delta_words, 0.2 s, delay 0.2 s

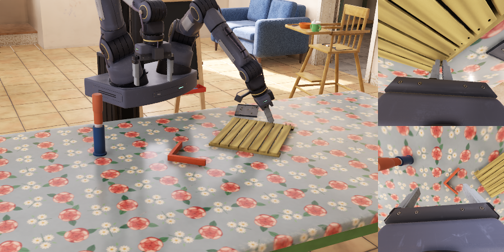R -109 424 1537, 0 100 0, 87 0 49, 110. L 340 648 1801, 43 90 10, -16 -3 99, 6. Base. Camera 1446, 1 36 93, 100 -2 0

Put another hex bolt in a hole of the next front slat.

R right 0 open 1 L down 2 away 1 close 6 B500500500
